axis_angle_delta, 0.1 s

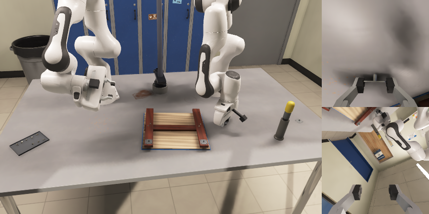R 472 -292 1050, 20 97 -11, -79 22 57, 49. L 412 288 779, 1 3 -100, 65 -76 -2, 38. Camera 1417 -241 1576, -82 14 -55, 16 99 2

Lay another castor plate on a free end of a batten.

right position: 0.0 0.0 0.0; rotation: -0.08 0.99 0.11 0.3
left position: 0.0 0.0 0.0; gripper: 0.0
